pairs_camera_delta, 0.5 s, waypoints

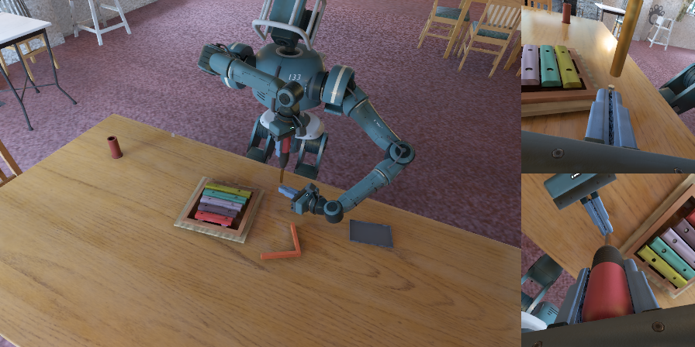R 78 -77 1110, -4 72 69, -80 39 -46, 35. L 81 57 1224, -76 -33 56, 64 -50 58, 2. Base. Camera 1718, 3 -74 -67

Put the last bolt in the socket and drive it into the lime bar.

R: position x=+2 y=+9 z=+8 rotation rx=+0.0 ry=-0.8 rz=-0.7 grip=-35 | L: position x=+0 y=+0 z=+0 grip=-2 | base forward=+0 left=+0 turn_left=+0.0
